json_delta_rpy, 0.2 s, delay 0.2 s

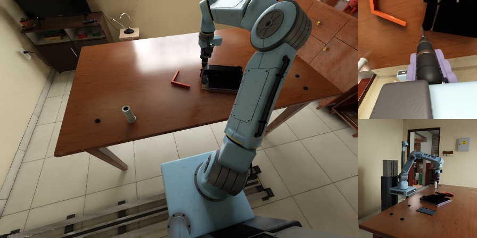R 607 -108 228, 0 0 -100, 0 -100 0, 33. Base. Camera 8 168 636, 52 -13 -84, -24 -97 0

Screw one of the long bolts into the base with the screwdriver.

{"arm": {"position": {"x": 18.4, "y": -36.4, "z": 10.3}, "rotation": {"roll": -0.3, "pitch": 0.2, "yaw": 0.1}, "grip": 0.00}}
